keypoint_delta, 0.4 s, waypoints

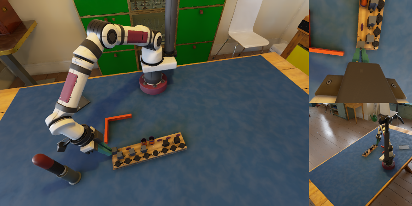R -206 571 224, 28 96 3, 25 -4 -97, 6. Camera 614, -2 77 64, 100 3 0

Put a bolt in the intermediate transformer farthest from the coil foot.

R500502501502500494499501506
